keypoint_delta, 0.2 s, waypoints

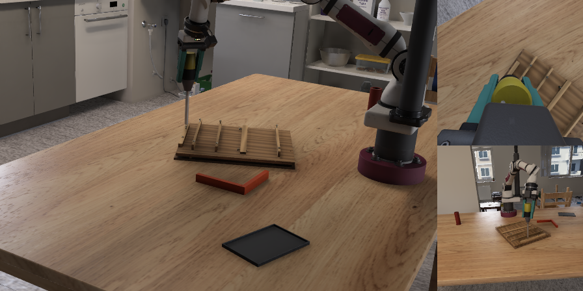R -63 386 1697, -13 96 26, 89 -1 45, 38. Camera 567, 2 32 95, 100 -6 0

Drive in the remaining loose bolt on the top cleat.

R500504500509500504491500496
